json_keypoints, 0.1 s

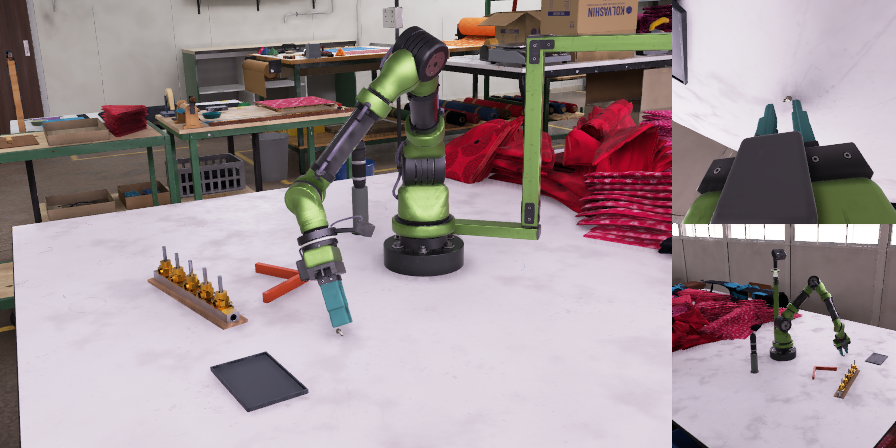R 380 -40 29, 27 37 -89, -91 -19 -36, 24. Camera 1451 399 540, -89 -36 -29, -37 93 -4
{"arm": {"points": [347.2, -85.0, 135.4, 400.1, -36.2, 36.8, 359.5, -44.8, 20.8]}}

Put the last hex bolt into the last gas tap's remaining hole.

{"arm": {"points": [335.2, -102.8, 124.0, 400.6, -44.8, 38.8, 359.6, -39.9, 22.3]}}
